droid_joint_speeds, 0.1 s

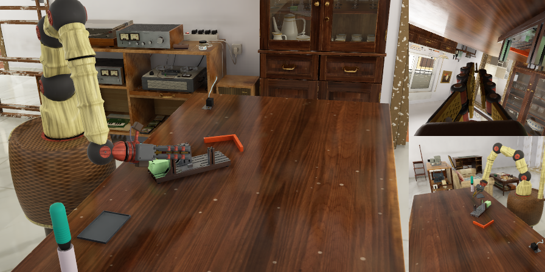R joints 43 21 38 102 87 75 0, 561 -129 133, 69 68 -26, -72 62 -31, 6. Torso joints 130. Base. Camera 1090 -1492 809, -29 87 -39, 95 30 -4

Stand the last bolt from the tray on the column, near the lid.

[0.14, 0.17, -0.01, 0.05, 0.04, 0.32, 0.69, 0.95, 0.000, 0.000, 0.000, 0.00]
